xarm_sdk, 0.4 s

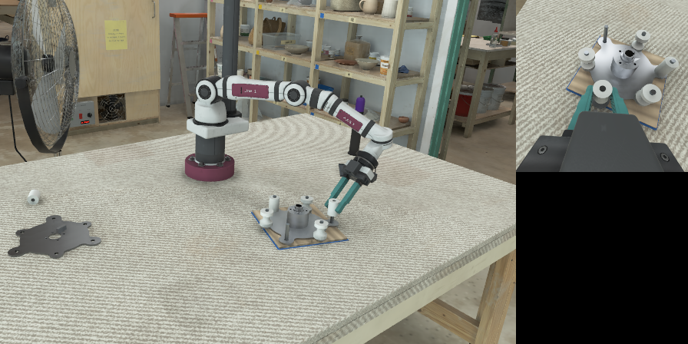R 512 68 822, 0 -71 -70, -100 0 0, 29. Camera 1332 -920 1419, -70 60 -37, 63 77 6
arm.set_servo_cartesian([512.0, 68.1, 822.1, -179.8, -45.5, -90.0])
arm.set_gripper_position(306)

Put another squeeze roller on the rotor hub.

arm.set_servo_cartesian([512.0, 68.1, 812.7, -179.8, -45.4, -90.0])
arm.set_gripper_position(215)
